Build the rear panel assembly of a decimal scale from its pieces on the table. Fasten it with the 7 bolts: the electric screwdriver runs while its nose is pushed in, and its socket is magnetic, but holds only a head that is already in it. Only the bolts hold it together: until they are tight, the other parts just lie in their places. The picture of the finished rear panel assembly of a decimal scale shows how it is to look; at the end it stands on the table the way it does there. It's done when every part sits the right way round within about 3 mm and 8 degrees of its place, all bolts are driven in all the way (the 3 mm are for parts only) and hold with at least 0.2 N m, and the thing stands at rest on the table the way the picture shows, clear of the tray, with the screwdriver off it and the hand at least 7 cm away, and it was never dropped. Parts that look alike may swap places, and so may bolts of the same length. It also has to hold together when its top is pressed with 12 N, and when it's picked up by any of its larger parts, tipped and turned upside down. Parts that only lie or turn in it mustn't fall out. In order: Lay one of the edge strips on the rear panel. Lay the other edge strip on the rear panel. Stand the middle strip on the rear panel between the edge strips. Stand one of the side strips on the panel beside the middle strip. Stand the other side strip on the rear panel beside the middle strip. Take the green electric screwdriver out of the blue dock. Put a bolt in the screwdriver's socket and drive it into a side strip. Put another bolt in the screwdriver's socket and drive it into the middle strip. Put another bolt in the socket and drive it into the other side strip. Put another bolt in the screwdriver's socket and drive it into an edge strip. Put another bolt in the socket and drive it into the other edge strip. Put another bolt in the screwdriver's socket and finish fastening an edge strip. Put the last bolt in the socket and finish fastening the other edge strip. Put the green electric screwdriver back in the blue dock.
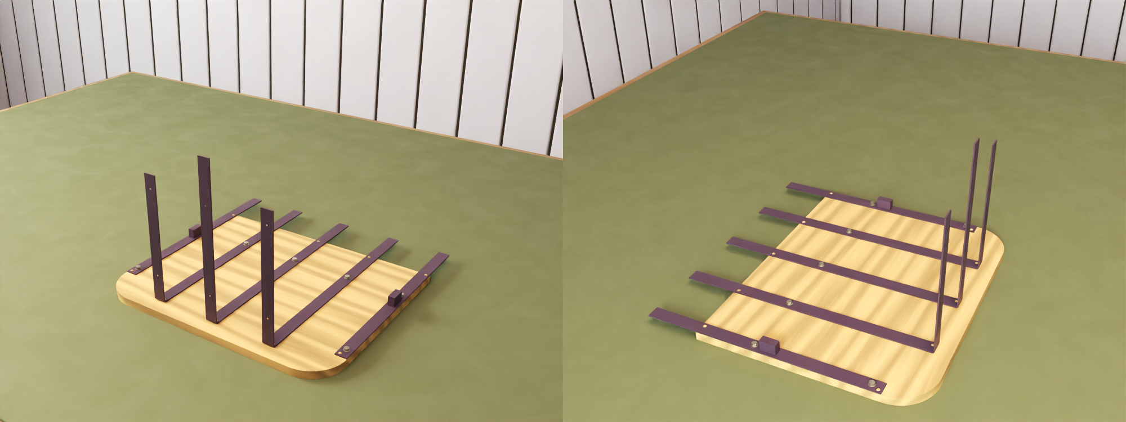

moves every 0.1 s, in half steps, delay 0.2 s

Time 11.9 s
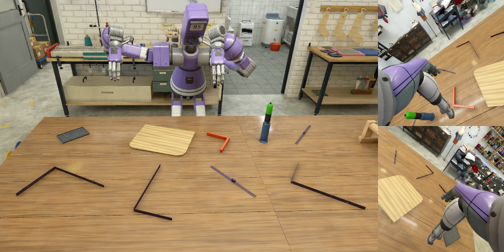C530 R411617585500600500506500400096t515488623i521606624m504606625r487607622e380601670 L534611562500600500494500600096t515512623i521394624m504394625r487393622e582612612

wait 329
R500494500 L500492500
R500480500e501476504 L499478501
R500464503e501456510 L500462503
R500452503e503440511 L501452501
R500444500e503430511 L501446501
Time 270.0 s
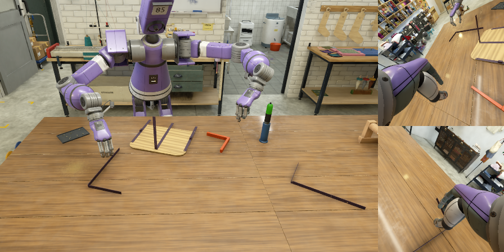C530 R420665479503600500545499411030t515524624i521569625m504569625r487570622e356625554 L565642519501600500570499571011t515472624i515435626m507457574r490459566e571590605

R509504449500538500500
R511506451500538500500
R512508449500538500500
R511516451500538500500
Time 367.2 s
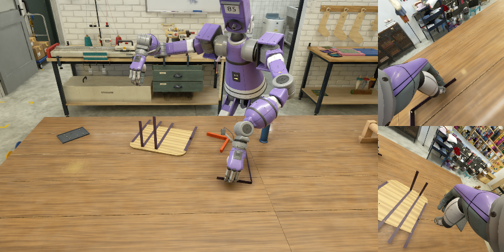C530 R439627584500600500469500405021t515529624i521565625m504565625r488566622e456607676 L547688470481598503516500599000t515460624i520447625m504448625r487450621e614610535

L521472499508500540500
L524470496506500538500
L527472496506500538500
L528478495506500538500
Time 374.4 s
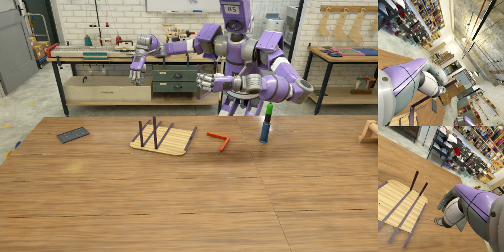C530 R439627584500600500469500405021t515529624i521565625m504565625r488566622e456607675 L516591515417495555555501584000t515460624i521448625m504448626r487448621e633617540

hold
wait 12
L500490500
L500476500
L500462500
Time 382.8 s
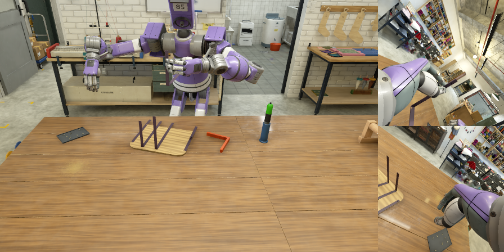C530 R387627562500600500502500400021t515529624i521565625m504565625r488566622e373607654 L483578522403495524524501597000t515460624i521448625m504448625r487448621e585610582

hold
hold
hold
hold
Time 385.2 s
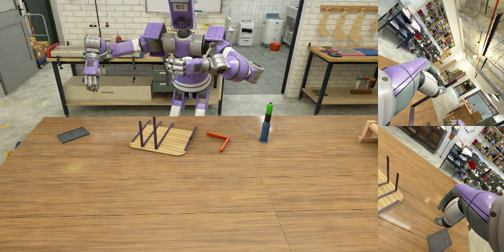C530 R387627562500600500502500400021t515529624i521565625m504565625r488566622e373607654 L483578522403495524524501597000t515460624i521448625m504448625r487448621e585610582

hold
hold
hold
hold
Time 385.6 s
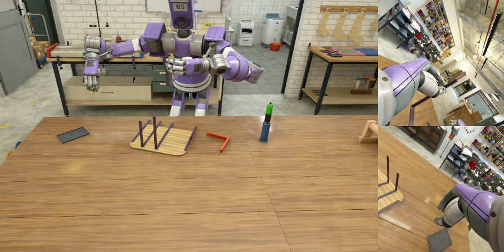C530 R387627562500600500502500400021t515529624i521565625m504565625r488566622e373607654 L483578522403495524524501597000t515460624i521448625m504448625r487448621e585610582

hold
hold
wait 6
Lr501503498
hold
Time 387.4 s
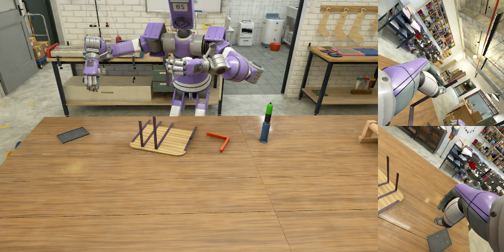C530 R387627562500600500502500400021t515529624i521565625m504565625r488566622e373607654 L483579522403495524524501597000t515460624i521448626m504448625r487448621e585610582

R548522509501488504500 L493588501r500501499
R572534514503480509500 L496594501503500500500t501493498m500501499
R587540516504474510500 L499598504i499502499
R597542514503472509500 L500594503501500499500
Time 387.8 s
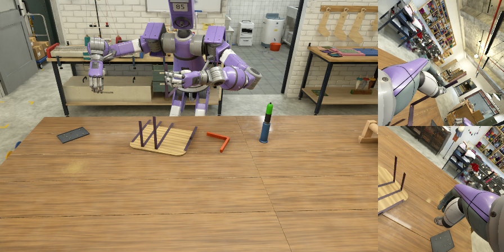C530 R393630564497600500509501400021t515529624i521565625m504565625r488566622e373608654 L481595522403495524524499597000t515461624i521448625m504448625r488447621e584618585

R602542513501470510500 L501596501t502493498i500501499r501502499e487556527
R600540512501470510500 L503588503503500500500
R606540512501468513500 L506592503r500501499
R604536510500466511500 L508586503
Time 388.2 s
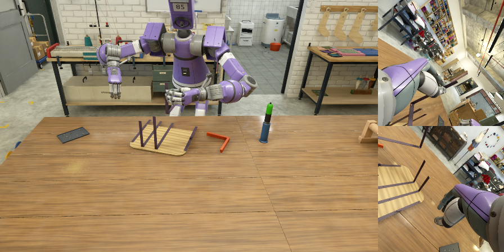C530 R414639567489599501529504404021t515529624i521565625m504565625r488566622e375613651 L481616523403496524524498597000t515460624i521448625m504447625r488446621e581632590

R606536509498464513500 L508584500501500499500
R600536509497464511500 L506574497
R604538510497462511500e538528450 L503572497503500500500t501494498r501501500
R602538513497464508500 L503562497503500500500
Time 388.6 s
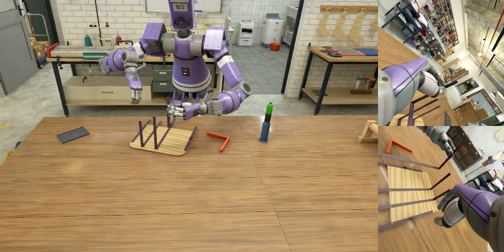C530 R436647569480598496552507415021t515529624i521565625m504565625r488566622e380620641 L483634523403496524524497597000t515460624i521448625m504447625r487445621e577643596

R602540519494464506500 L501556496e480518508
R599544524493464504500 L500550494501500499500t502494498r500502499
R599544530493464501500 L499546493
R598542533493464501500 L497540491
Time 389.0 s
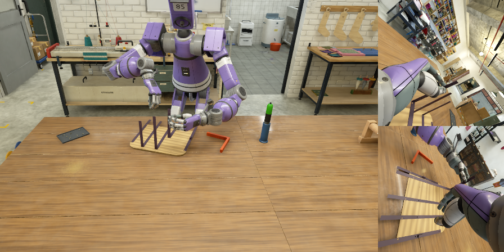C530 R457655571476596487572508431021t515529624i521565625m504565625r488566622e389627631 L484647523403495524524496597000t515460624i521448625m504446625r488444621e571649600

R594544534493466498500 L497538491503500500500
R588544537492466497500 L499530490504498499500
R588548540493466496500 L499526493
R579542535493468496500 L500518494
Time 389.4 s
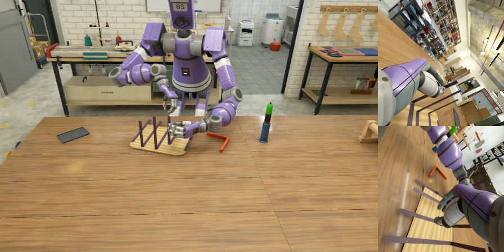C530 R478665578481595476587506452021t515529624i521565625m504565625r488566622e398635626 L483656521403495524525495597000t515460624i521448625m504446625r488445621e566652600

R569540534493472496500 L499514496
R550530526496480496500
R535520519497486497500
R518510510
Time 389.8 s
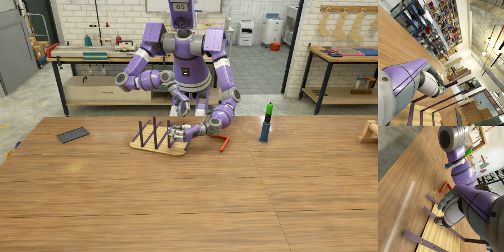C530 R494674585489594468596502472021t515529624i521565625m504565625r488566622e406643626 L483659520403496524524494597000t515460624i521448625m504446625r488445621e563652600

hold
Lm500503499
hold
hold
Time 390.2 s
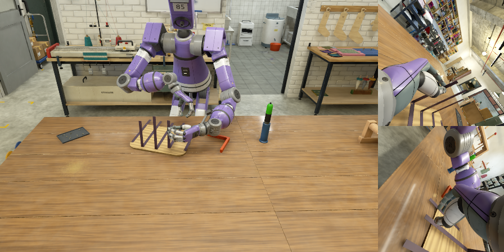C530 R498676587491594467597501476021t515529624i521565625m504565625r488566622e409645626 L483659520403496524524494597000t515460624i521448625m504446625r488445621e563652599

hold
hold
hold
hold
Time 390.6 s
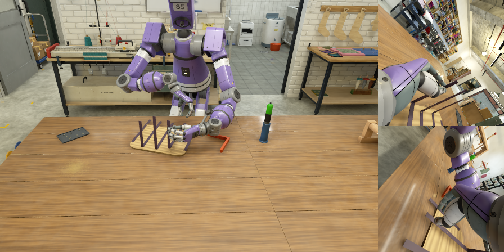C530 R498676587491594467597501476021t515529624i521565625m504565625r488566622e409645626 L483659520403496524524494597000t515460624i521448625m504446626r488445621e563652599

hold
hold
hold
hold
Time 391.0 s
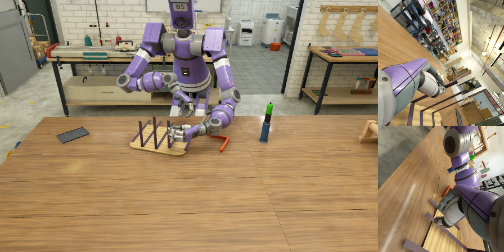C530 R498676587491594467597501476021t515529624i521565625m504565625r488566622e409645626 L483659520403496524524494597000t515460624i521448625m504446626r488445621e563652599

hold
hold
hold
hold
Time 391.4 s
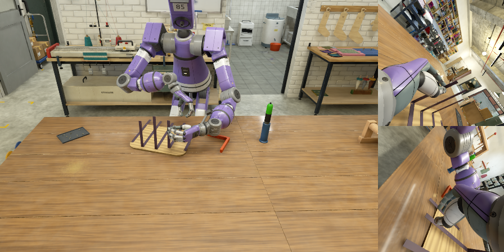C530 R498676587491594467597501476021t515529624i521565625m504565625r488566622e409645626 L483659520403496524524494597000t515460624i521448625m504446626r488445621e563652599

hold
hold
hold
hold
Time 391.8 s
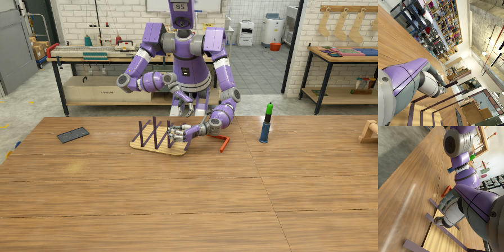C530 R498676587491594467597501476021t515529624i521565625m504565625r488566622e409645626 L483659520403496524524494597000t515460624i521448625m504446626r488445621e563652599

hold
hold
hold
hold
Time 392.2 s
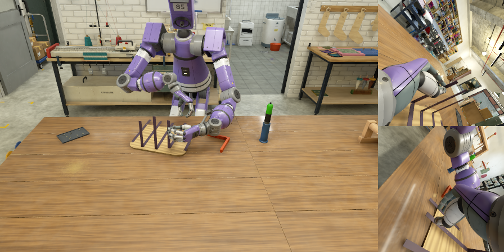C530 R498676587491594467597501476021t515529624i521565625m504565625r488566622e409645626 L483659520403496524524494597000t515460624i521448625m504446626r488445621e563652599

hold
hold
hold
hold
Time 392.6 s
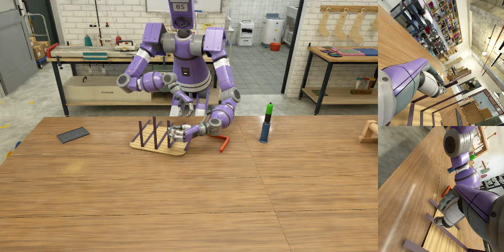C530 R498676587491594467597501476021t515529624i521565625m504565625r488566622e409645626 L483659520403496524524494597000t515460624i521448625m504446626r488445621e563652599

hold
hold
hold
hold
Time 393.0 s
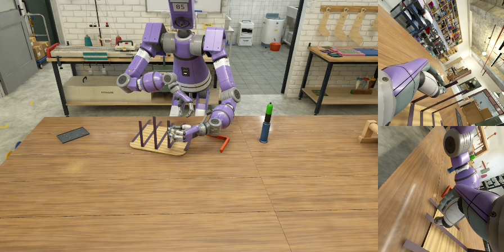C530 R498676587491594467597501476021t515529624i521565625m504565625r488566622e409645626 L483659520403496524524494597000t515460624i521448625m504446626r488445621e563652599

hold
hold
hold
hold
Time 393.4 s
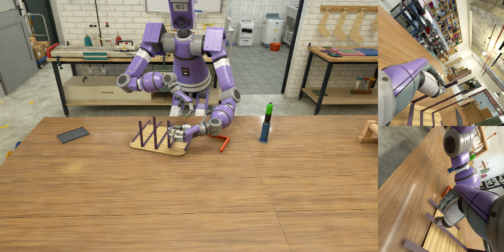C530 R498676587491594467597501476021t515529624i521565625m504565625r488566622e409645626 L483659520403496524524494597000t515460624i521448625m504446626r488445621e563652599

hold
hold
hold
hold
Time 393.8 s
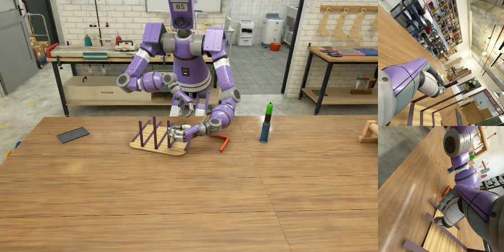C530 R498676587491594467597501476021t515529624i521565625m504565625r488566622e409645626 L483659520403496524524494597000t515460624i521448625m504446626r488445621e563652599

hold
hold
hold
L501506499504500499500
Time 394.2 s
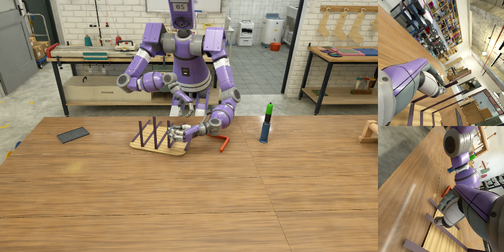C530 R498676587491594467597501476021t515529624i521565625m504565625r488566622e409645626 L483659520403496524524494597000t515460624i521448625m504446626r488445621e563652599

L501512499509498497500
L503516500510498499500
L501518501510498499500
L501516501507498499500
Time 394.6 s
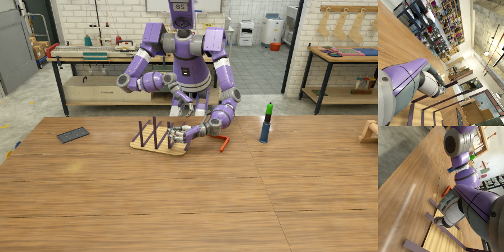C530 R498676587491594467597501476021t515529624i521565625m504565625r488566622e409645626 L483661519403496523523490597000t515460624i521448625m504446626r488445621e564652599

L501514501
Lm500503499
L500504500
hold
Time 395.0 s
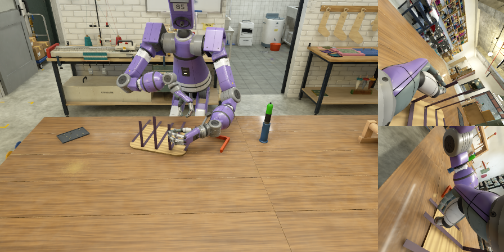C530 R498676587491594467597501476021t515529624i521565625m504565625r488566622e409645626 L483664520402495522522486597000t515460624i521448625m504446626r488445621e564653600

hold
hold
hold
hold
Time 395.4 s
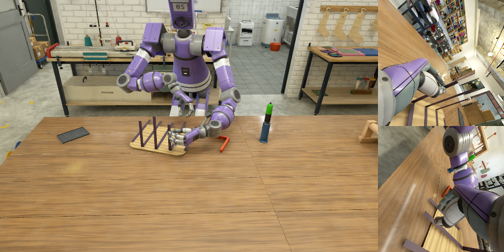C530 R498676587491594467597501476021t515529624i521565625m504565625r488566622e409645626 L483664520402495521522486597000t515460624i521448625m504447626r488445621e563653600

hold
hold
hold
hold
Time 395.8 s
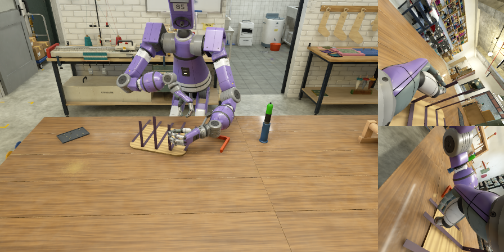C530 R498676587491594467597501476021t515529624i521565625m504565625r488566622e409645626 L483664520402496521522486597000t515460624i521448625m504447626r488445621e563653600

hold
hold
hold
hold
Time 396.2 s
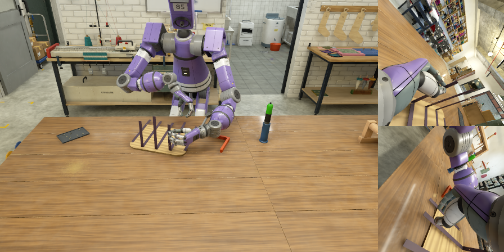C530 R498676587491594467597501476021t515529624i521565625m504565625r488566622e409645626 L483664520402496521522486597000t515460624i521448625m504447626r488445621e564653600

hold
Lm500504498
hold
hold
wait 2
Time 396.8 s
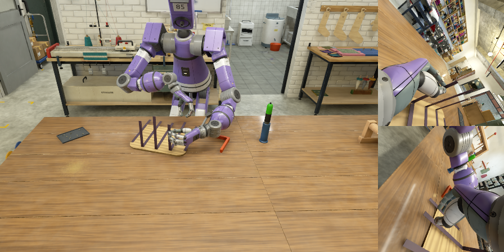C530 R498676587491594467597501476021t515529624i521565625m504565625r488566622e409645626 L483664520402496521522486597000t515460624i521448625m504447625r488445621e564653600

hold
hold
hold
hold
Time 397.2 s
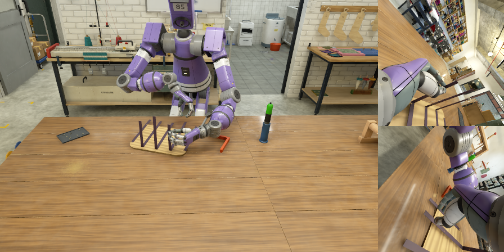C530 R498676587491594467597501476021t515529624i521565625m504565625r488566622e409645626 L483664520402496521522486597000t515460624i521448625m504447625r488445621e564653600

hold
hold
R500508500
R499528501 L500502500
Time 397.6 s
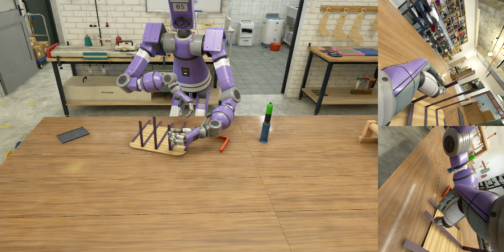C530 R498676587491594467597501476021t515529624i521565625m504565625r488566622e409645626 L483664520402496521522486597000t515460624i521448625m504447625r488445621e564653600

R499546501e494508517 L499502499499498501500
R499558501 L500502497
R499558501 L501502499
R499546501 L500502500
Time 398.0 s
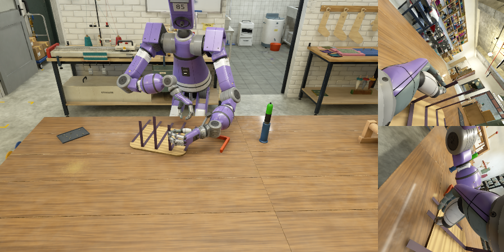C530 R497681587491594467597501476021t515529624i521565625m504565625r488566622e408646628 L483664520402495521521487597000t515460624i521448625m504447625r488445621e563653600

R499532501
hold
hold
R500500500
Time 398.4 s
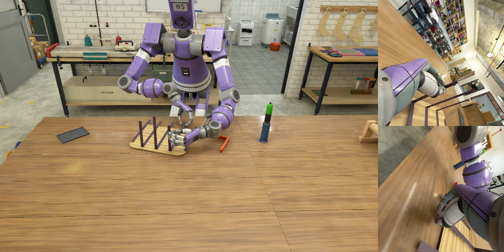C530 R497691587491594467597501476021t515529624i521565625m504565625r488566622e408649632 L483665519402495521521487597000t515460624i521448625m504447625r488445621e562653600

hold
L500500500499500499500
hold
L500500500500500500500
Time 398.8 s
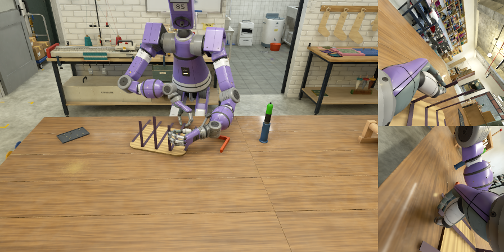C530 R497691587491594467597501476021t515529624i521565625m504565625r488566622e408649632 L483665519402495521521487597000t515460624i521448625m504447625r488445621e562653600

hold
hold
hold
hold
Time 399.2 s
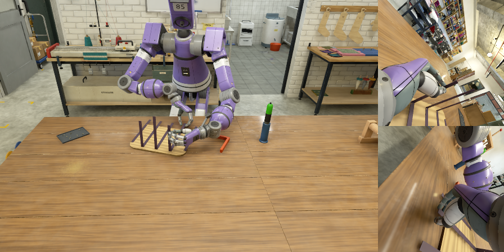C530 R497691587491594467597501476021t515529624i521565625m504565625r488566622e408649632 L483665519402496521521488597000t515460624i521448625m504447625r488445621e562653600

hold
hold
hold
Lr500501500
hold
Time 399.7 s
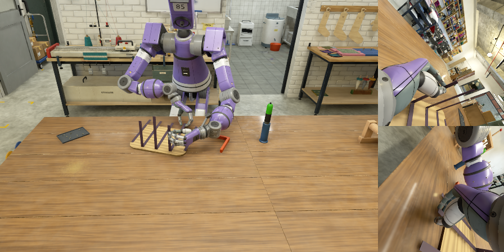C530 R497691587491594467597501476021t515529624i521565625m504565625r488566622e408649632 L483665519402496521521488597000t515460624i521448625m504447625r488445621e562653600

hold
Lr500502499
hold
hold
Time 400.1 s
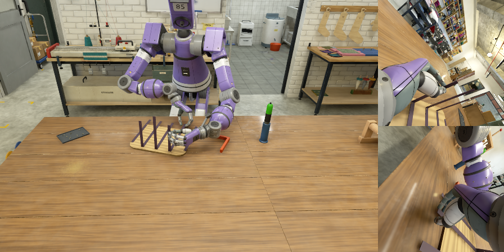C530 R497691587491594467597501476021t515529624i521565625m504565625r488566622e408649632 L483665519402496521521488597000t515460624i521448625m504447625r487444621e562653600

hold
hold
hold
hold
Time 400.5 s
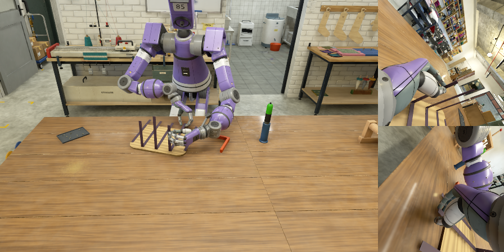C530 R497691587491594467597501476021t515529624i521565625m504565625r488566622e408649632 L483665519402496521521488597000t515460624i521448625m504447625r487445621e562653600

hold
hold
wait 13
L500502500499500501500
L500502500497498503500
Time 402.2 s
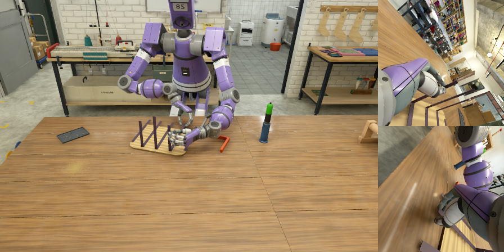C530 R497691587491594467597501476021t515529624i521565625m504565625r488566622e408649632 L483665519402496521521488597000t515460624i521448625m504447625r487445621e562653600

L500504500
L501502501
L500502503500500500500
L500504503
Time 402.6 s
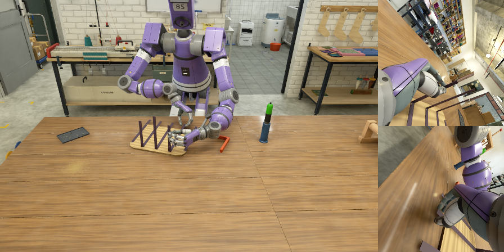C530 R497691587491594467597501476021t515529624i521565625m504565625r488566622e408649632 L483665519402495520520490597000t515460624i521448625m504447625r487445621e561654601

L501502504499500501500
Lm501503499
L501502504
hold
